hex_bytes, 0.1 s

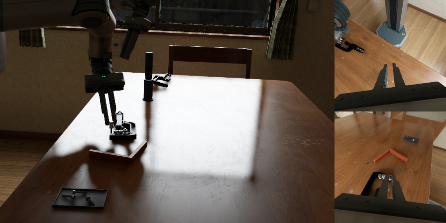R -164 434 1196, 24 71 -66, -95 4 -30, 13. L -164 302 1624, -31 92 -25, -63 0 78, 18. Base. Camera 490, 1 31 95, 100 -4 0

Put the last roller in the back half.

7EE7EB802800800800FF8800800800800800800DC4800800800
